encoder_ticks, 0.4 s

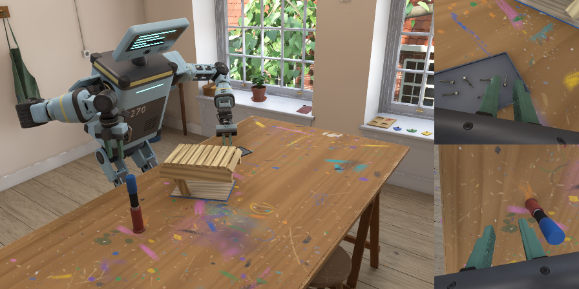R joints 144 77 -107 110 -80 98 -81, 424 -428 280, 0 0 -100, 91 41 0, 35. L joints 68 81 -86 124 -126 8 4, 402 266 43, 50 -60 -62, -77 -64 0, 19. Torso joints 421. Base. Camera 1550 -1178 868, -59 70 -40, 78 62 -6
3690,2923,832,3304,1139,3168,1128,35,2824,2975,1073,3457,616,2142,2094,19,421,0,0,2048

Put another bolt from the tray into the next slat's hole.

3690,2922,832,3303,1139,3168,1128,35,2868,2959,1025,3439,691,2135,2013,13,421,0,0,2048
